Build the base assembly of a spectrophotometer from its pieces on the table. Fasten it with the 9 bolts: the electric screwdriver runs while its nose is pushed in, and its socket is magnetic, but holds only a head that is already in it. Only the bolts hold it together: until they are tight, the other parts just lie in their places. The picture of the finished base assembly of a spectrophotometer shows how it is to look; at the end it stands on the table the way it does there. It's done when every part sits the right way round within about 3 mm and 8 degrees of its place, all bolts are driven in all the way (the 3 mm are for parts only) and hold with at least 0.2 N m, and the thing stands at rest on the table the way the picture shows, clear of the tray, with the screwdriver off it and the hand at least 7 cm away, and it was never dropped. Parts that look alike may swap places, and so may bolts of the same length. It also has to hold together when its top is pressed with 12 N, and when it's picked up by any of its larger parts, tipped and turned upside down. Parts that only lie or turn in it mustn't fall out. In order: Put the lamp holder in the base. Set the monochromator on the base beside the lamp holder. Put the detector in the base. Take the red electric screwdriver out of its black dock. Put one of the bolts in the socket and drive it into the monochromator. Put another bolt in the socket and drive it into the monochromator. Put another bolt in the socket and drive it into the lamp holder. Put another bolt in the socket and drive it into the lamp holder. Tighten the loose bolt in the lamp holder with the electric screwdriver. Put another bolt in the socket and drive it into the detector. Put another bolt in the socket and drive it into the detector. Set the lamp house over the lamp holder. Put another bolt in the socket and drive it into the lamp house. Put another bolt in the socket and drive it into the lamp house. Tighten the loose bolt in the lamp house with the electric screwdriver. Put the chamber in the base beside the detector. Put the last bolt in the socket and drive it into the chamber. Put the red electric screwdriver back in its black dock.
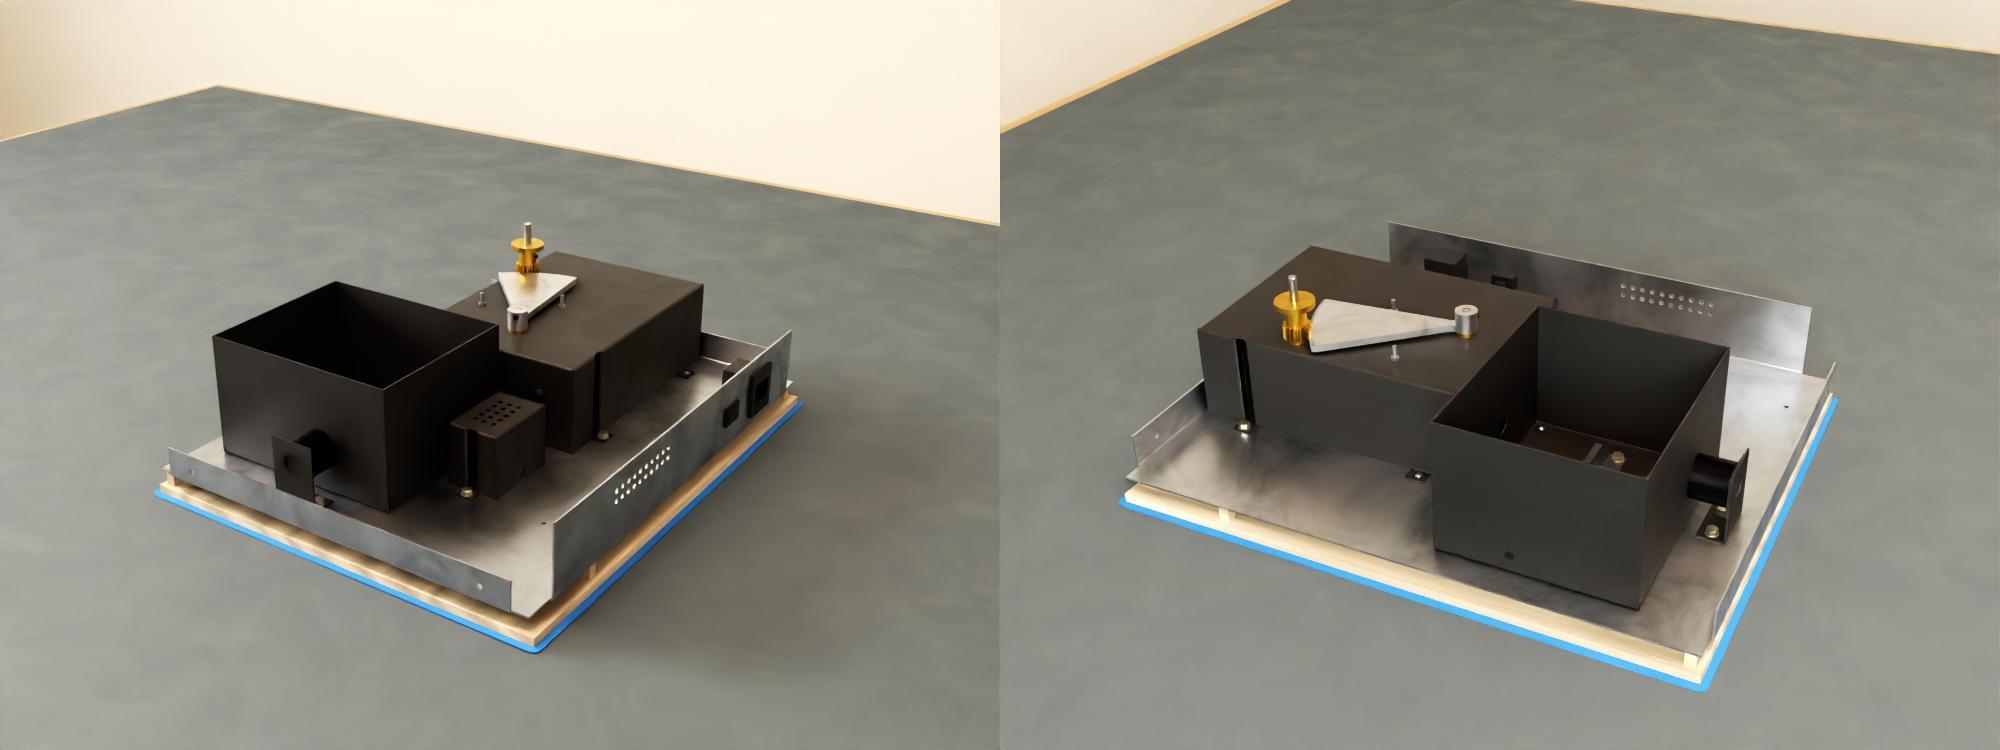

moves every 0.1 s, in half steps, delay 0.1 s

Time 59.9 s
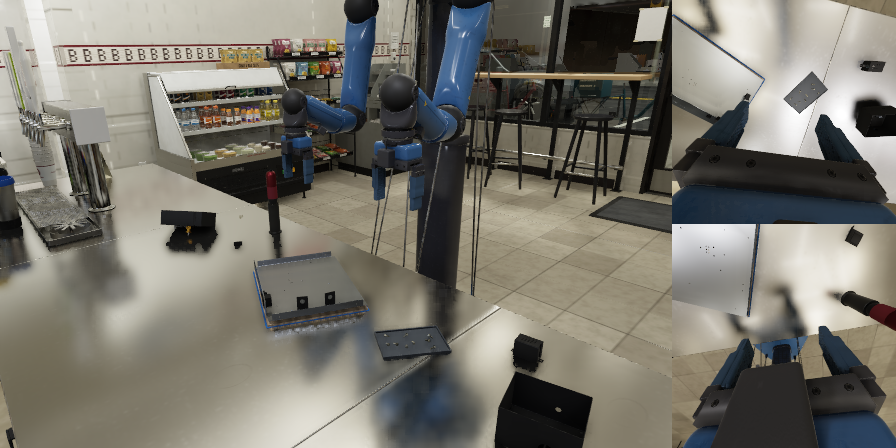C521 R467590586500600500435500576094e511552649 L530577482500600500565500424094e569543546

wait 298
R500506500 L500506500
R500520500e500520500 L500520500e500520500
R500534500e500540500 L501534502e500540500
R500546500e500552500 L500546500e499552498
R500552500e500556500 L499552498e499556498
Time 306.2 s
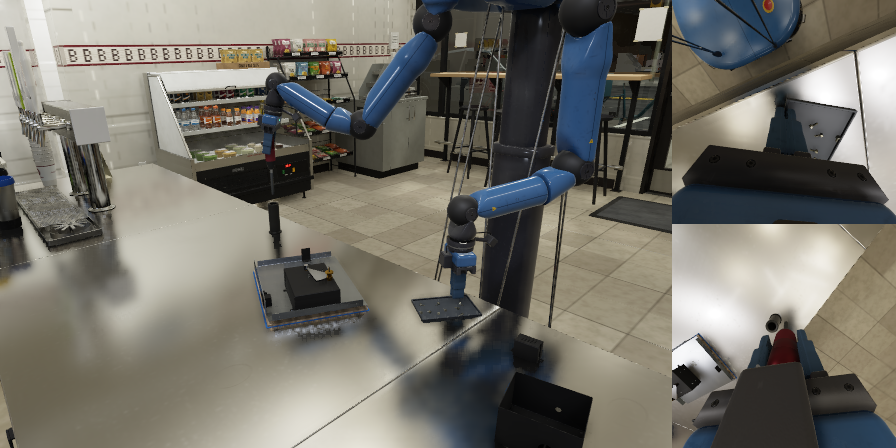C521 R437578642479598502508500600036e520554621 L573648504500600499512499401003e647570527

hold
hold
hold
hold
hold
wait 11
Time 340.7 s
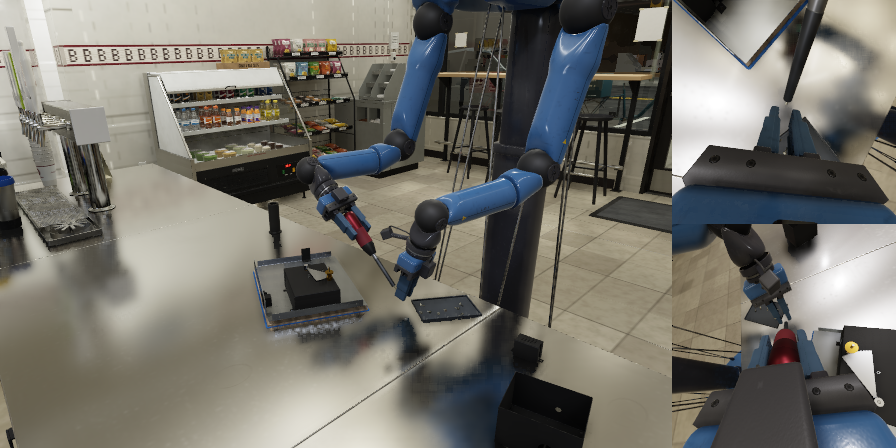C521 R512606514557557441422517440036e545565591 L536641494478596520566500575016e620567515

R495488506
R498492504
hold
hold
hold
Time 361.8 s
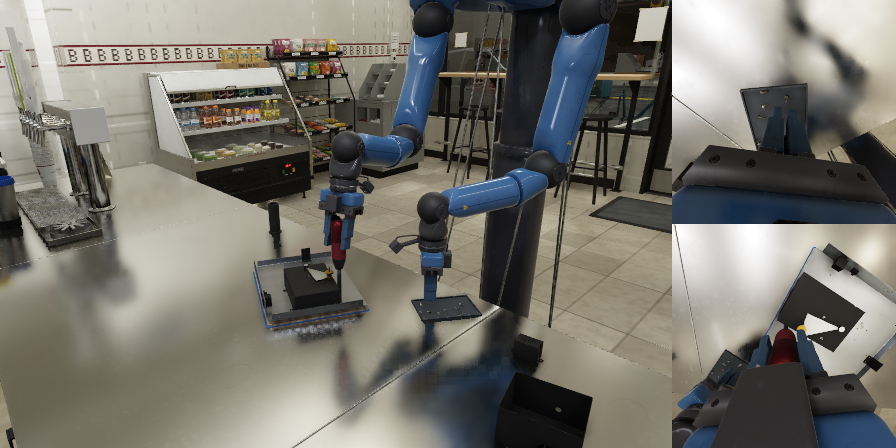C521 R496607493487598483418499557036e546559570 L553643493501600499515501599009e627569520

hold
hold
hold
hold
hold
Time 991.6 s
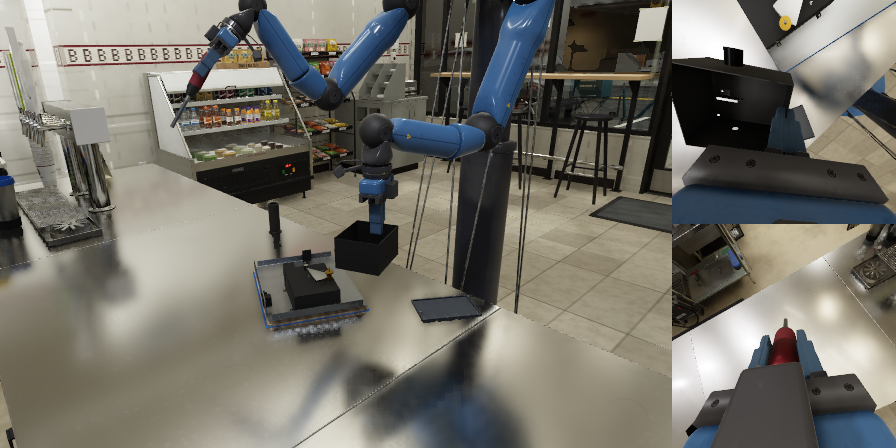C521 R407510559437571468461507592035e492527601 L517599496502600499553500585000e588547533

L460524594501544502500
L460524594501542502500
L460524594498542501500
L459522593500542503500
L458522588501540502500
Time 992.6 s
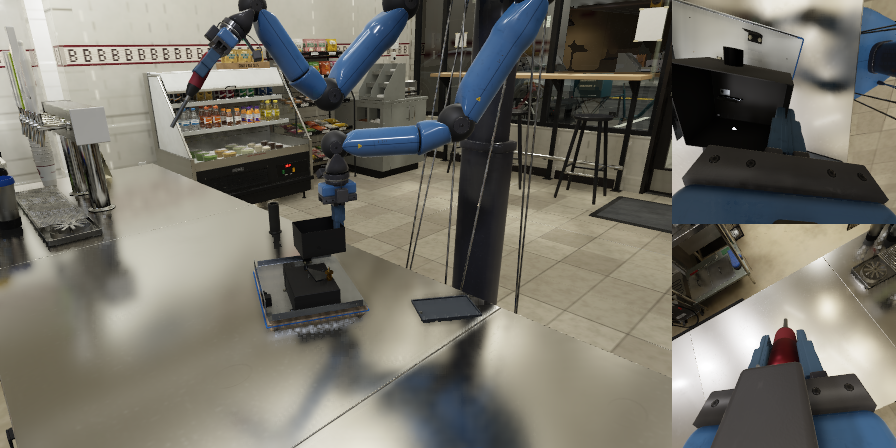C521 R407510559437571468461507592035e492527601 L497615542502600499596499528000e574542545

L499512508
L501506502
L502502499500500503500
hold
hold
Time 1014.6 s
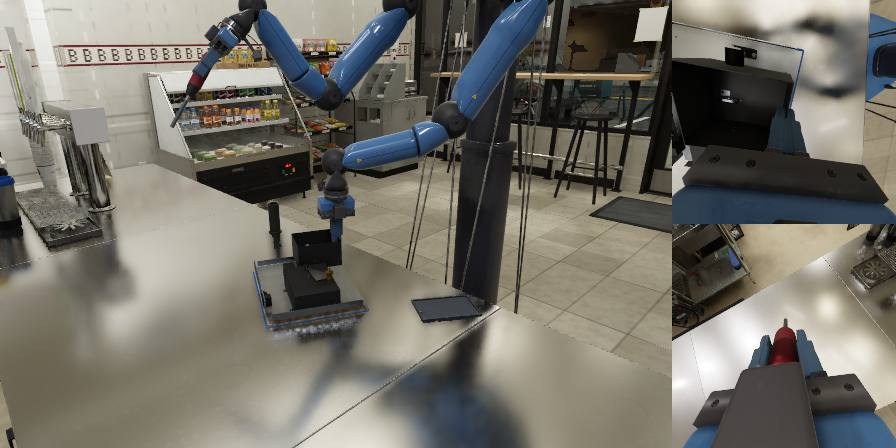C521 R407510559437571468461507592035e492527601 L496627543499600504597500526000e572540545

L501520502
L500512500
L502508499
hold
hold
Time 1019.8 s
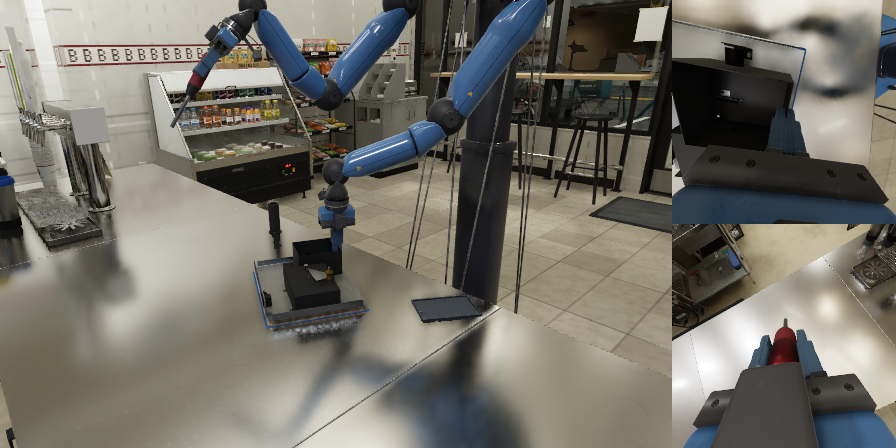C521 R407510559437571468461507592035e492527601 L496632544499600504597500526000e569539545

L500500500
L500502500
L502504499
L502504499
hold
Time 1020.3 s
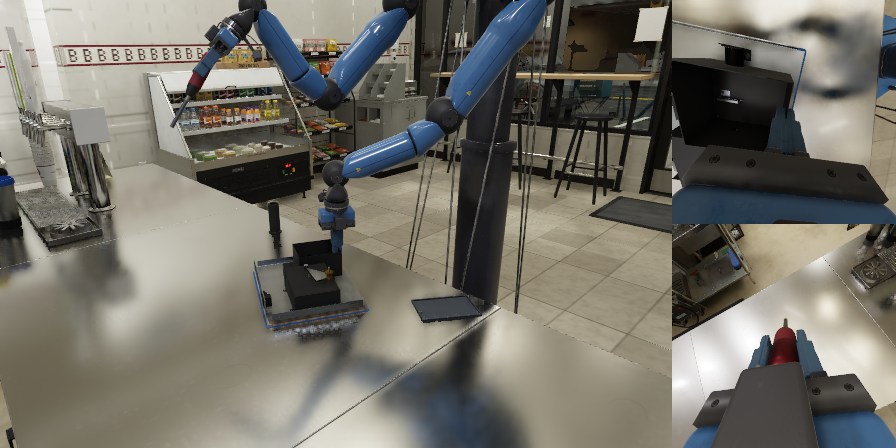C521 R407510559437571468461507592035e492527601 L496634544499600504597500526000e568538545

hold
L503498500
L501498502
hold
hold
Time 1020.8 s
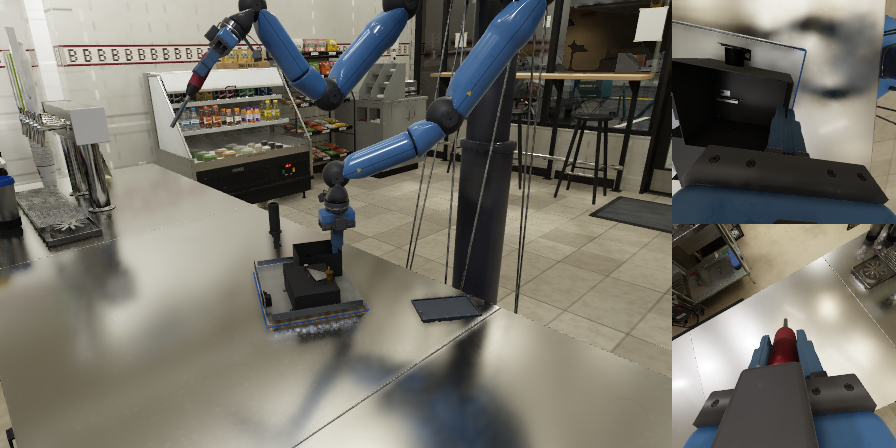C521 R407510559437571468461507592035e492527601 L496634544498600504597500526000e569538545

L498498501
hold
hold
L500500500
hold
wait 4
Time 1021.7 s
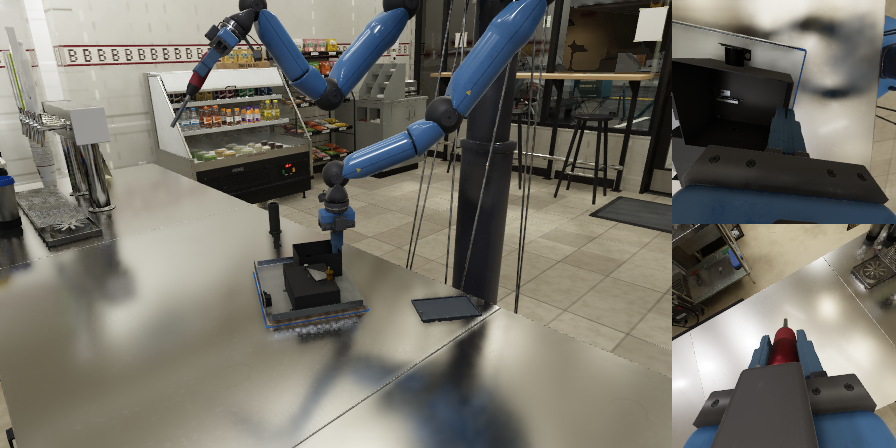C521 R407509559437571468461507592035e492527601 L496634544498600504597500526000e568538545

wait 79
L500500500500500500514
L501500502500500500512
hold
hold
hold
hold
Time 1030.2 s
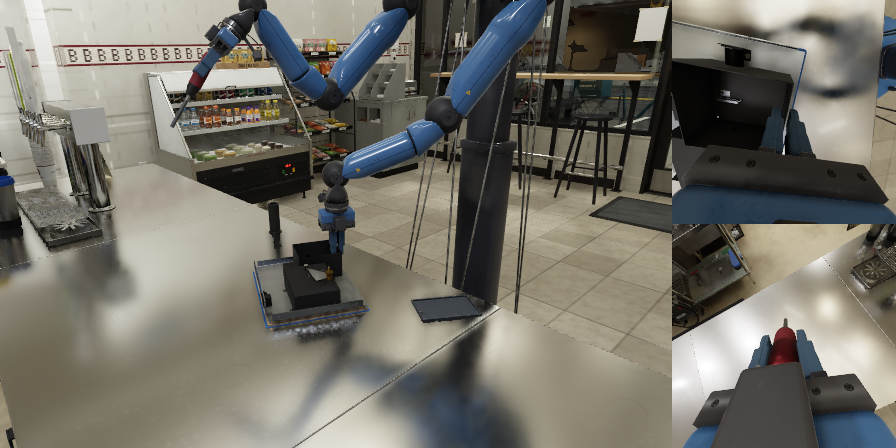C521 R407510559437571468461507592035e492527601 L496634544499600504597500526012e568538545

L502496499
L502494499
L502490499
L500484500
L500478500
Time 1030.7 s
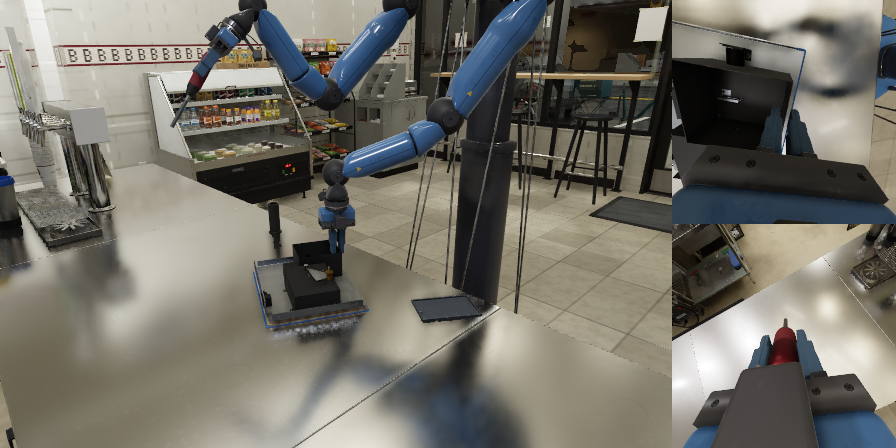C521 R407510559437571468461507592035e492527601 L496632544499600504597500526012e570539545

L503474500
L503472500
L501474502
L503480500
L503488500
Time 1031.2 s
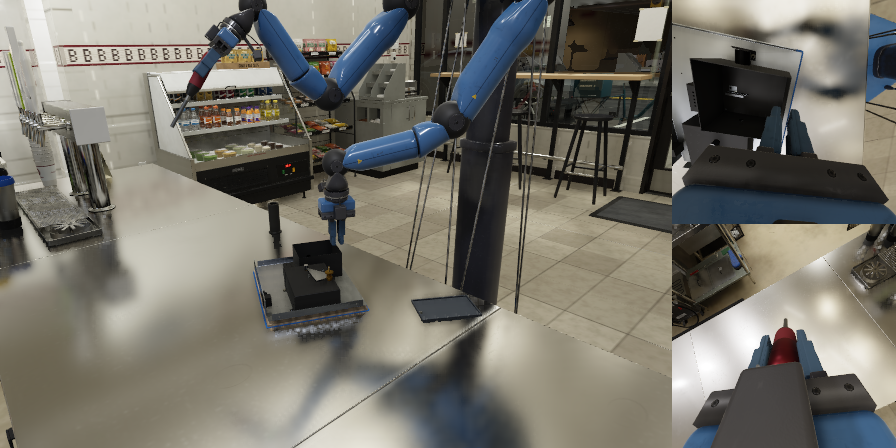C521 R407509559437571468461507592035e492527601 L496625544498600504597501526012e573541545

L500492500
hold
hold
hold
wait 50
L502492499
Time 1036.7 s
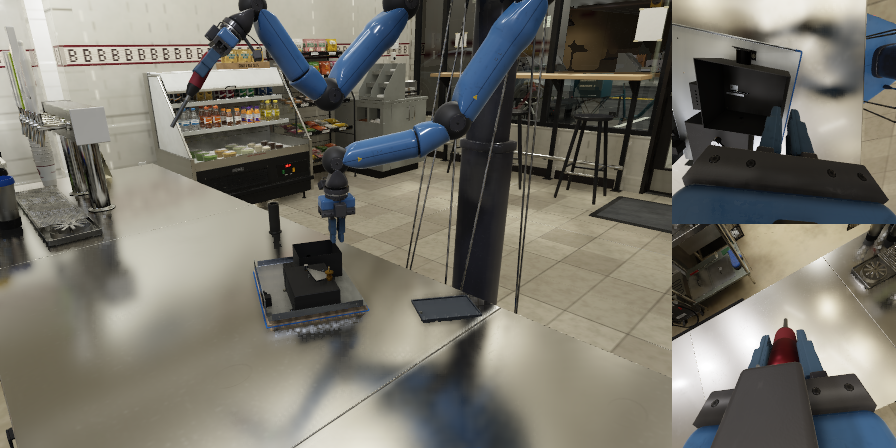C521 R407510559437571468461507592035e492527601 L496624544499600504597500526012e574541545

L505486496500498500500
L513486488500492500500
L522490476500486500488
L533498463499478498500
L542506449499470498500
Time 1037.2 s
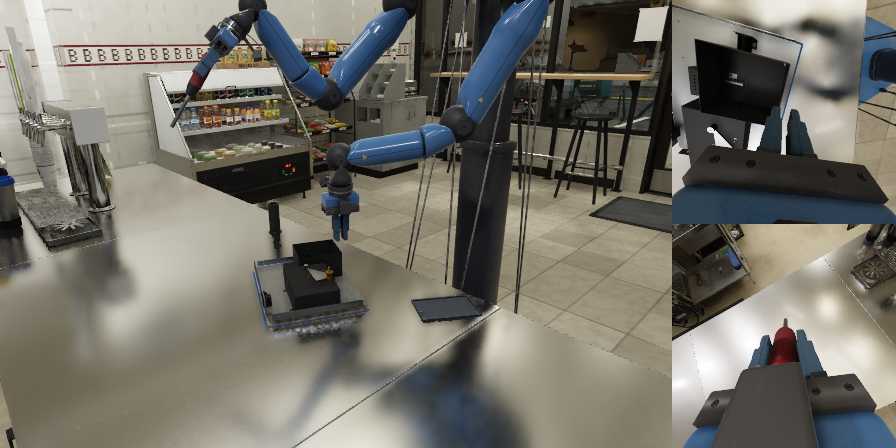C521 R407510559437571468461507592035e492527601 L499621540498600504594500534012e578543544

L554518435499464498500
L562526426499458498500
L566530424499456498500
L567532423499456498500
L569532422499454498500
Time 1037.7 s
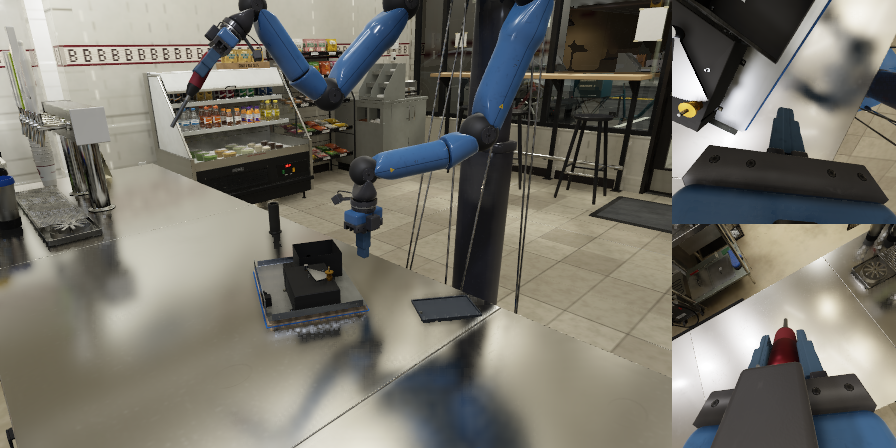C521 R407510559437571468461507592035e492527601 L517629519499600503572499570000e592549539

L568532420497454500500
L566532421496456498500
L566532424498456497500
L564532425499456498500
L560530430499460498500
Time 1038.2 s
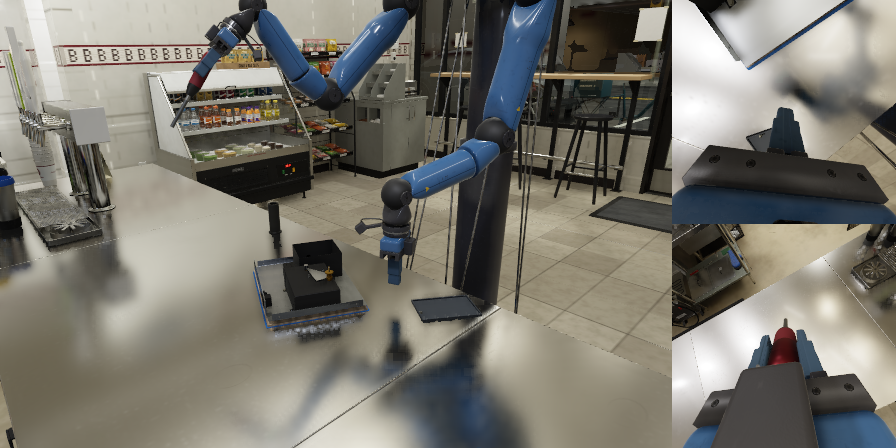C521 R407509559437571468461507592035e492527601 L535638497499600501535499594000e600551535

L551524442499468498500
L541516455497474500500
L528510467497482500500
L518508481499488498500
hold
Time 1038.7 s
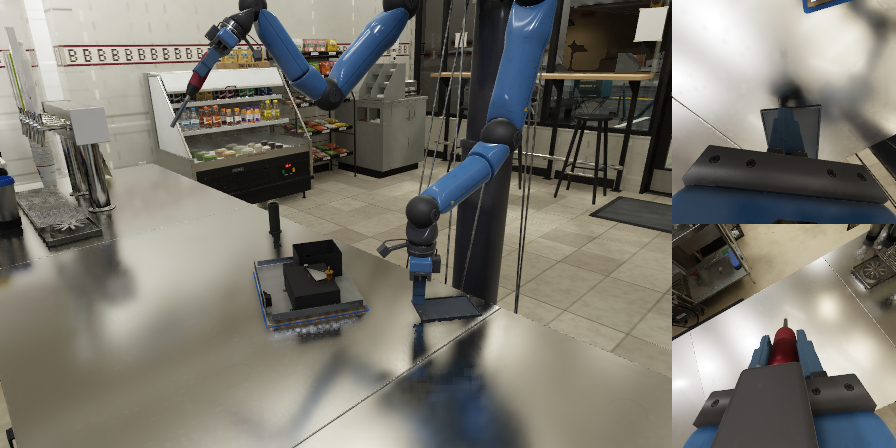C521 R407509559437571468461507592035e492527601 L545643485500600500513500599000e601551532

L502500499
hold
hold
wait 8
L503502500
L503510500
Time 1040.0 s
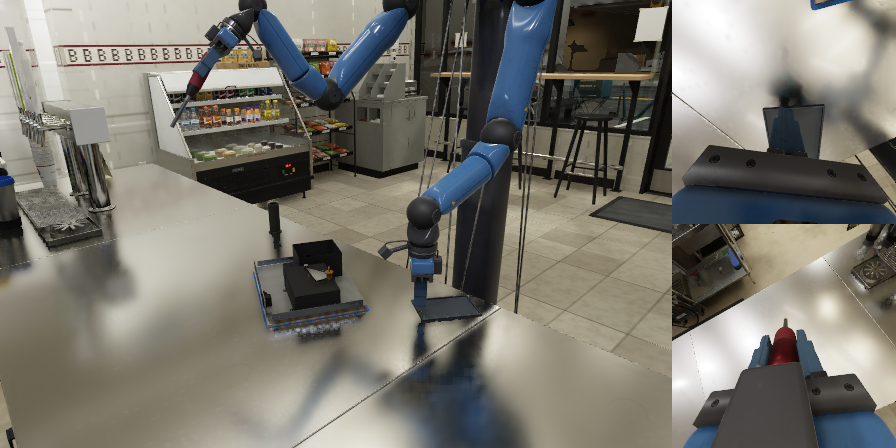C521 R407510559437571468461507592035e492527601 L545643485500600500513500599000e601551532

L501516502
L502518503500502500500
L501516502
L500510500
L502504499
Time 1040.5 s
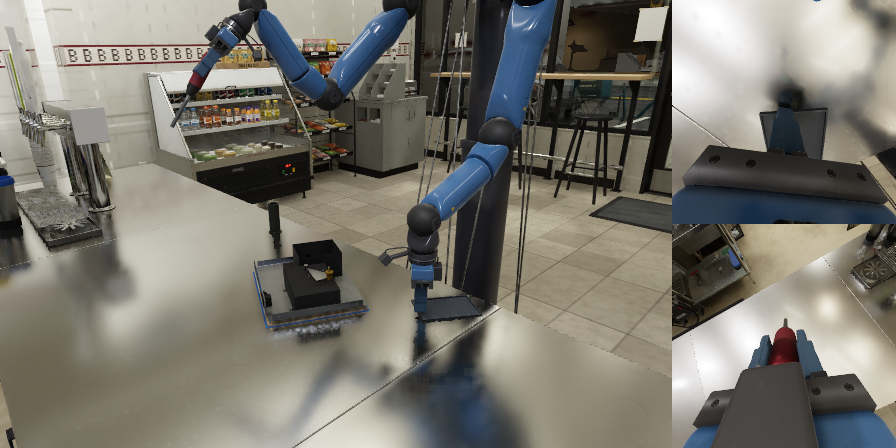C521 R407509559437571468461507592035e492527601 L545647485500600500514500599000e600550530

L506504501
L511504502
L516504501
L519504498
L519504498
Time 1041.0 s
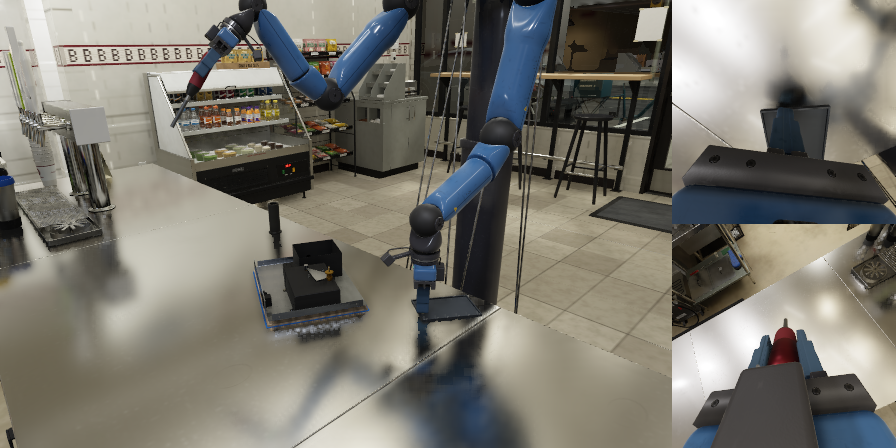C521 R407510560437571468461507592035e492527601 L547647485500600500514500599000e601550531

L519504498
L520504500
L520504500
L520504500
L518504501
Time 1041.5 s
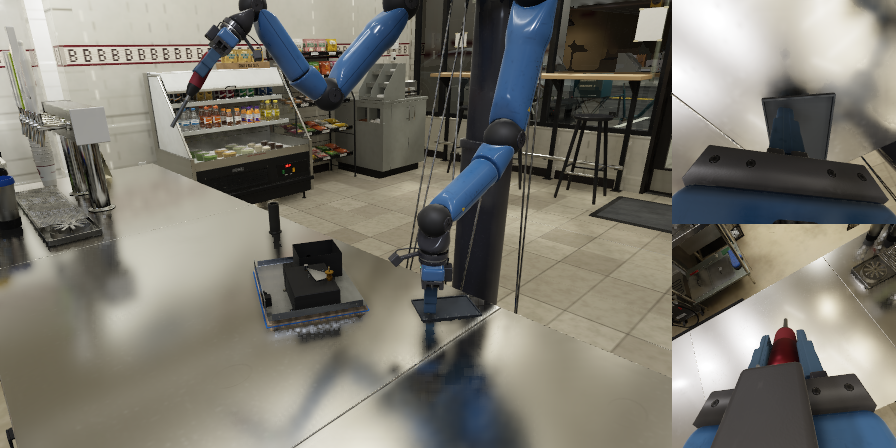C521 R407510560437571468461507592035e492527601 L552647484500600500514500599000e604551533

L517504500
L519504498
L519502498
L517502500
L513502500
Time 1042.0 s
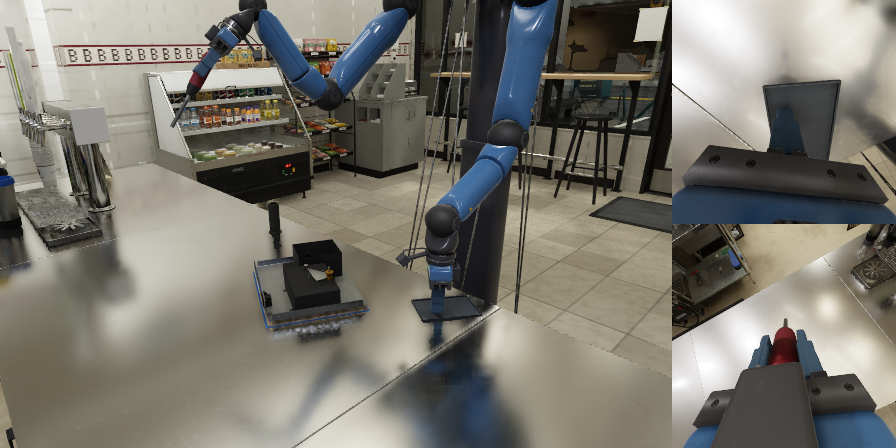C521 R407510559437571468461507592035e492527601 L556647484500600500514500599000e607552534

L508496501
L506486501
L502478499
L500478500
L501484502
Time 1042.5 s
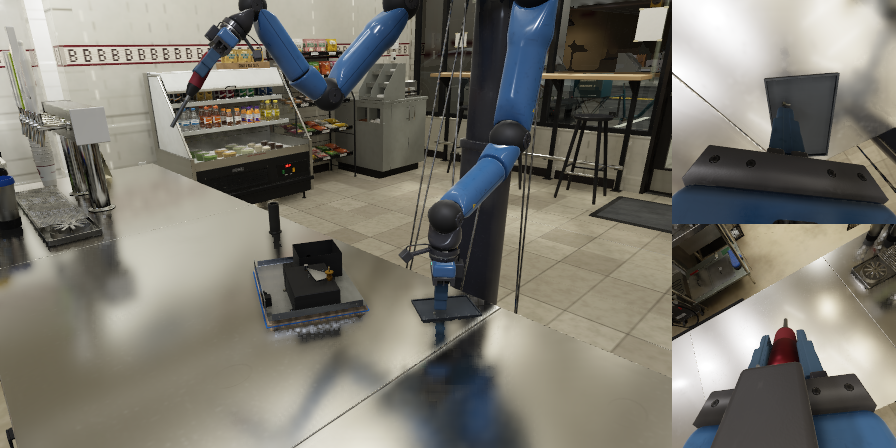C521 R407509559437571468461507592035e492527601 L557643484500600500514500599000e609552536

hold
hold
hold
hold
hold
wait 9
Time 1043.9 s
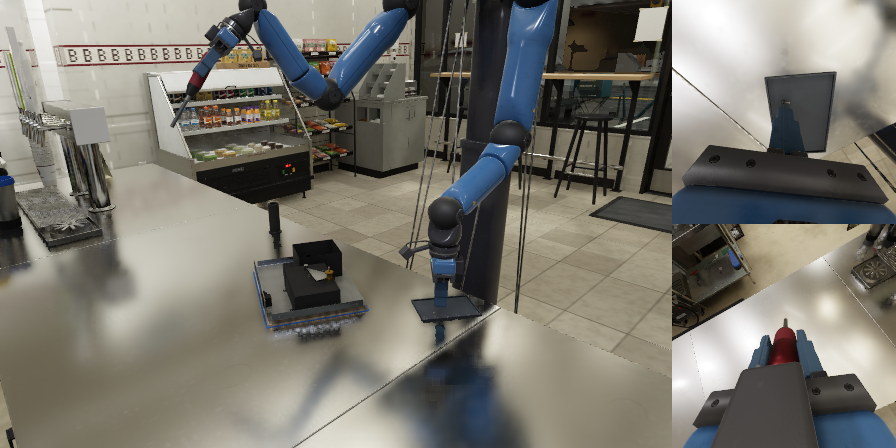C521 R407510559437571468461507592035e492527601 L557643484500600500514500599000e609553536

hold
L500498500500506500500
L500498500500514500514
L500498500500524500510
L498498501500534500500
L498498504500546500500
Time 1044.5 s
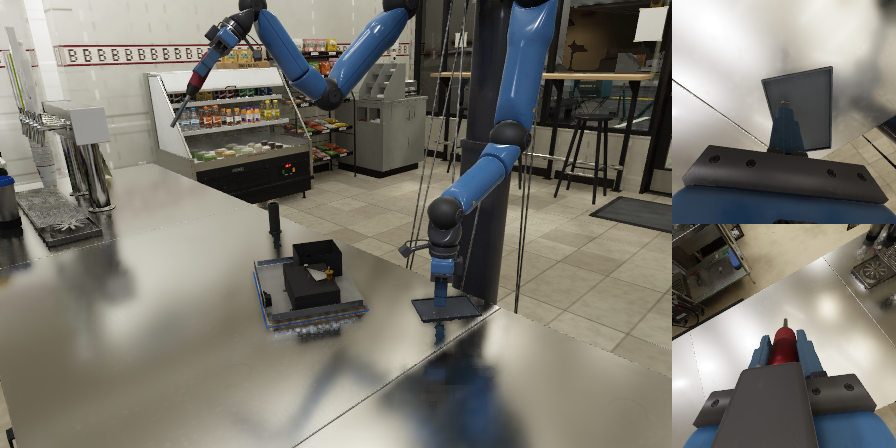C521 R407510559437571468461507592035e492527601 L557642484501600500531500595012e609553536

L498498504500556500500
L500496503500562500500
L498496501500564500500
L498498504500566500500
L498498504500566500500
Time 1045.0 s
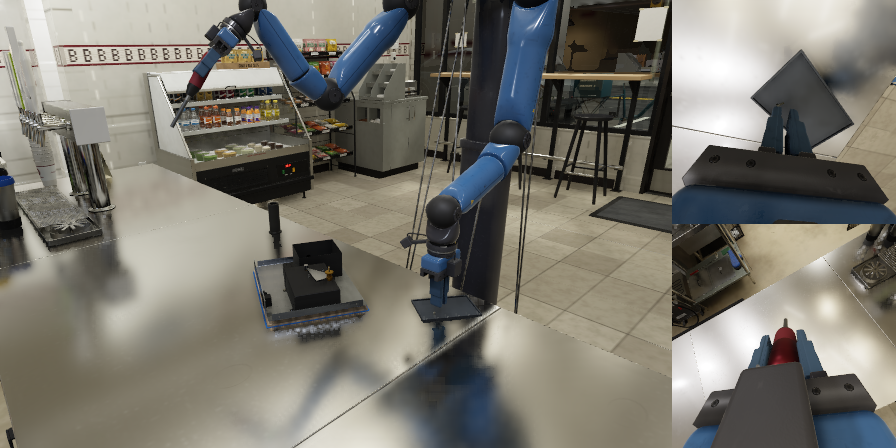C521 R407510559437571468461507592035e492527601 L556642485501600500575499566010e609553537

L498496504500566500500
L497496502500566500500
L498498504500566500500
L498498504501566502500
L500498503501566502500
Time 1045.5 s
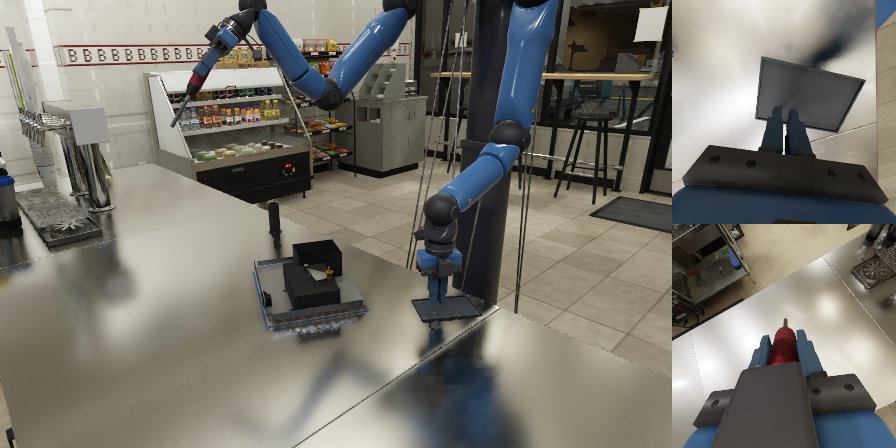C521 R407510559437571468461507592035e492527601 L555641486500600500600500502010e609553537

L500496503500566500500
L498496504500566500500
L497498502500564500500
L497498502500564500500
L498496504500566500500
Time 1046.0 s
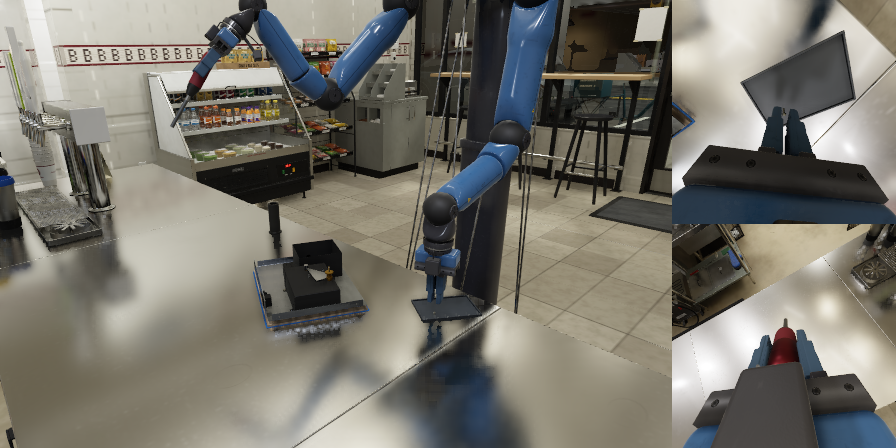C521 R407509559437571468461507592035e492527601 L555641486500600500585500448010e609553537

L500496503500566500500
L498498501500566500500
L497498502500566500500
L498496504500566500500
L498496504500566500500
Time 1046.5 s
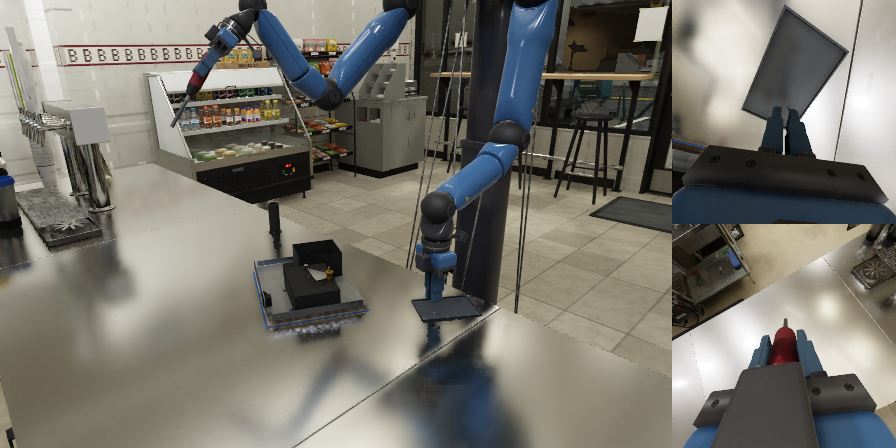C521 R407510559437571468461507592035e492527601 L554640487501600500531500405010e609553537

L498498504500566500500
L498496504500566500500
L500496503500564500500
L500498503500564500500
L497498502500566500500
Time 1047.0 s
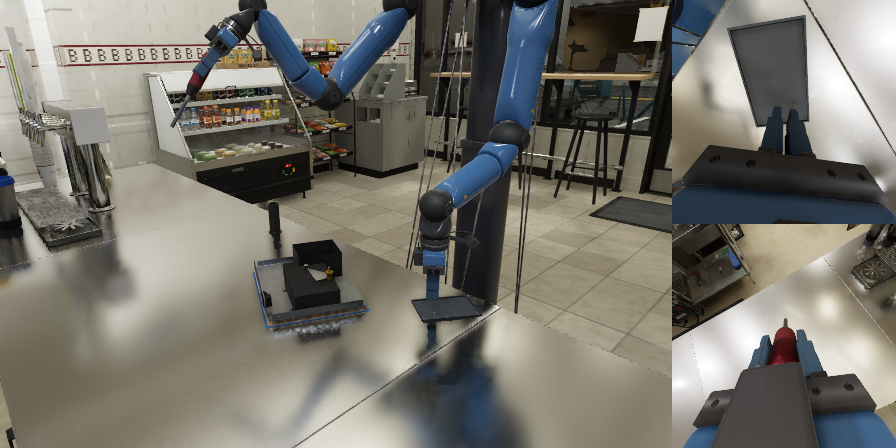C521 R407510559437571468461507592035e492527601 L553640488501600500468501405010e609553538

L497496502501566502500
L500496503501566502500
L500498503500566500500
L497498502500564500500
L497502502500556500500
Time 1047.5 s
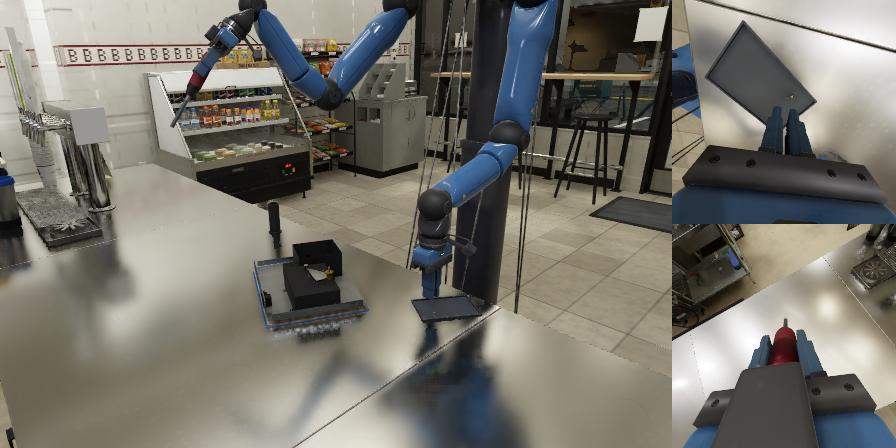C521 R407510559437571468461507592035e492527601 L552639488501600500422501438010e609553538

L500510503500548500500
L500512503498536501500
L498512501498526501500
L501512502500516500500
L503510500
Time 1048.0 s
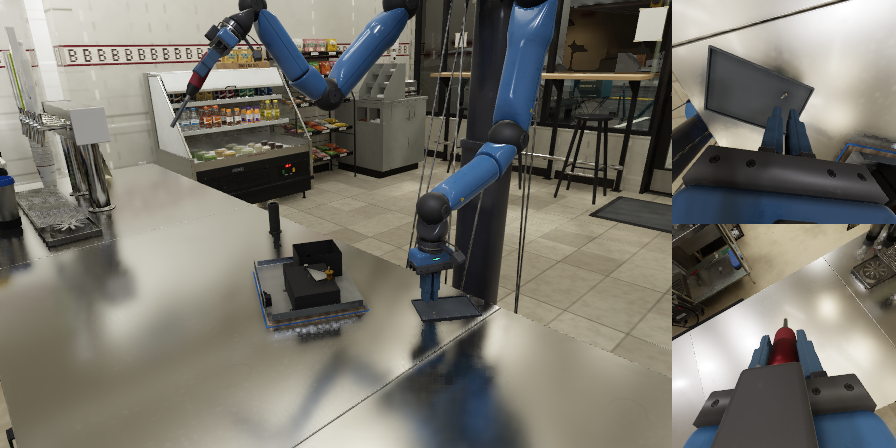C521 R407510559437571468461507592035e492527601 L552642489501600500404501471010e608552537

hold
L500502500
hold
hold
hold
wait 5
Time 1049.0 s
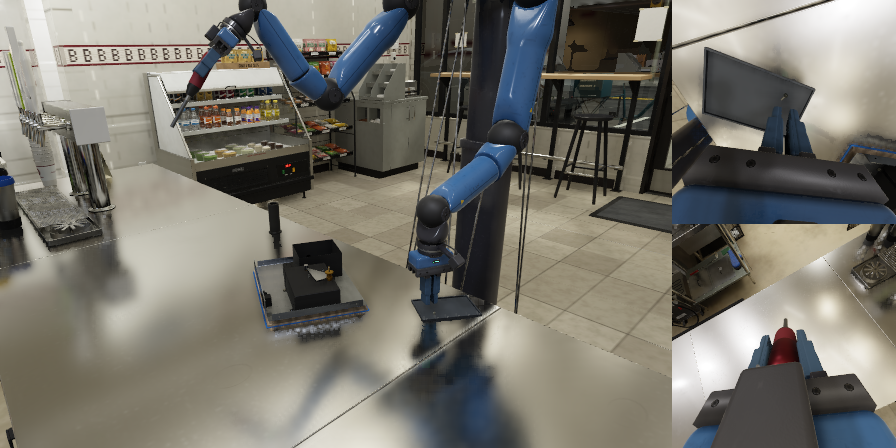C521 R407510559437571468461507592035e492527601 L552643489501600500404501471010e608552537

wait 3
L503500500500504500500
L504502499500512500500
L506508498500520500500
L510514497500530500500
L510516497500534500500
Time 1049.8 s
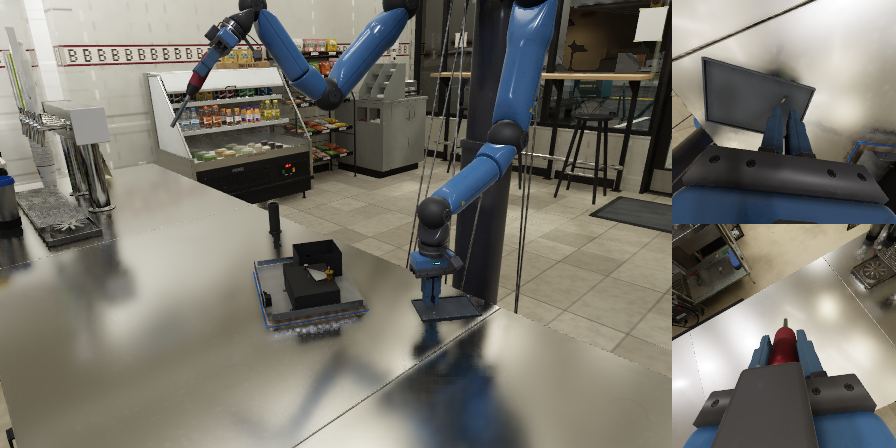C521 R407510559437571468461507592035e492527601 L553645489501600500402501482010e607552537

L508514497500528500500
L506512498500516500500
L504512499
L503510500500502500500
L501506502
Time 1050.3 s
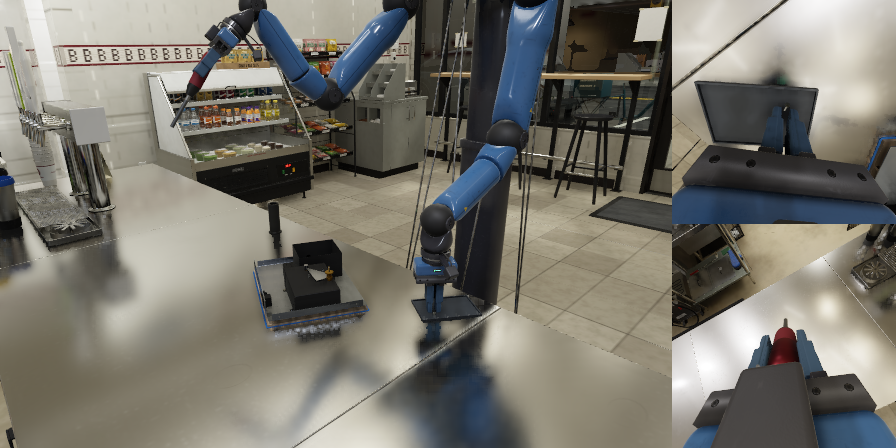C521 R407510559437571468461507592035e492527601 L554649488501600500400501500010e607552536

L501502502498500501490
hold
hold
hold
hold
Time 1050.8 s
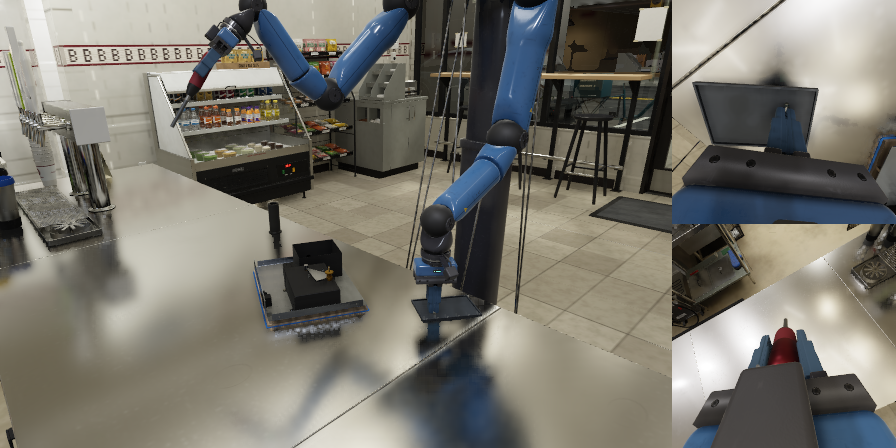C521 R407510559437571468461507592035e492527601 L554649488501600499400501501001e607552536

hold
hold
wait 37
R503498500
R514506495499496498500 L501496502
R527516490499492496500 L501488502
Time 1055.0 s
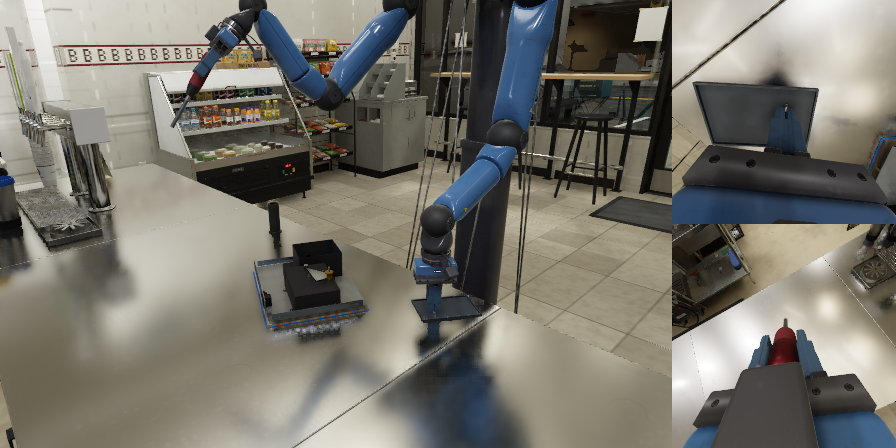C521 R408510559438571467460507591035e493528601 L554649488501600500400501501002e607552536

R544526482500490493500 L500476500503494500500
R560538473500486490500 L501470502503488500500
R567544470500482487500 L502478503506470501500
R569544472499482486500 L505490506510452500500
R565544474500484487500 L505494506512442499500
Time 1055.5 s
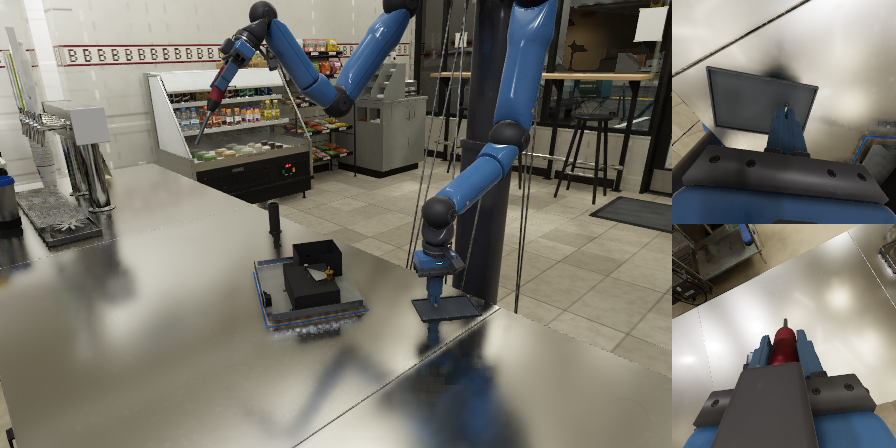C521 R422520553449576460450511586035e499533602 L555643489500600503401501483002e609553537

R565546474500484487500 L503496508510438497500
R564546472499482486500 L503496508512436496500
R565544474499482486500 L504496509513438498500
R565544474500484487500 L506496508512438496500
R565544474500484487500 L505498506512436493500
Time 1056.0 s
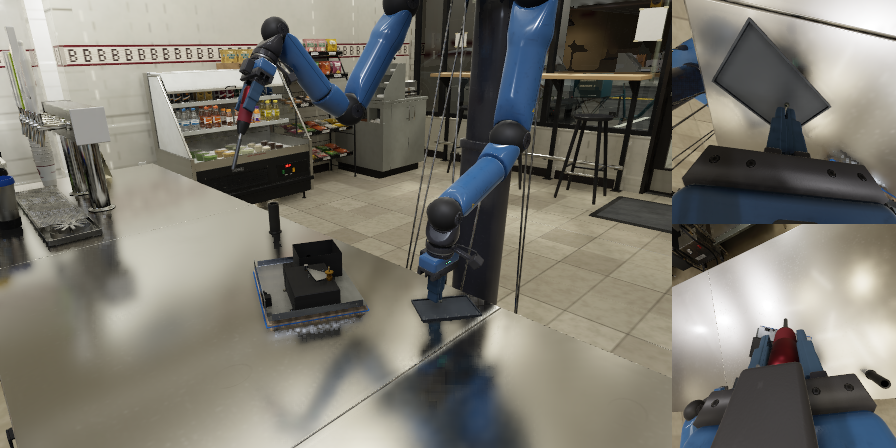C521 R440533545467582454439519577035e508539603 L556642491498599514428508431002e608552536

R567542473499484486500 L503498508514438492500
R565542474499484486500 L503496508514438492500
R564542472499484486500 L503496508514438492500
R564542472500486487500 L503496508516438491500
R565542474502486486500 L503496508517438490500
